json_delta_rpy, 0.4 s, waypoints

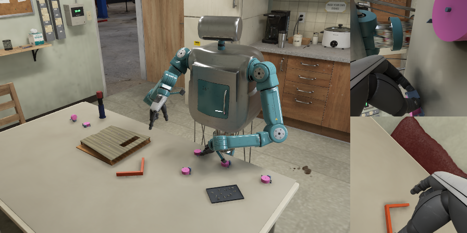R 463 -95 244, 0 0 -100, 100 0 0, 72, tips 15 -12 123, 15 105 124, 6 44 74. L 254 27 16, 16 -69 -70, 97 23 0, 4, tips 15 -34 124, 16 -61 125, 7 -45 63. Base. Camera 1406 821 899, -69 -59 -43, -64 77 -3

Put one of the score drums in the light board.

{"right": {"thumb": {"thumb_x": -0.1, "thumb_y": 0.4, "thumb_z": 0.1}, "index": {"index_x": 0.3, "index_y": 0.2, "index_z": 0.5}, "middle": {"middle_x": 0.4, "middle_y": -0.1, "middle_z": -0.4}}, "left": {"position": {"x": 7.2, "y": 8.0, "z": 53.8}, "rotation": {"roll": 1.5, "pitch": 3.9, "yaw": 3.5}, "grip": 0.00, "thumb": {"thumb_x": 0.9, "thumb_y": -11.7, "thumb_z": -3.5}, "index": {"index_x": 1.8, "index_y": 11.2, "index_z": -3.5}, "middle": {"middle_x": 0.0, "middle_y": 0.0, "middle_z": -0.1}}, "base": {"forward": 0.0, "left": -0.1, "turn_left": 0.0}}
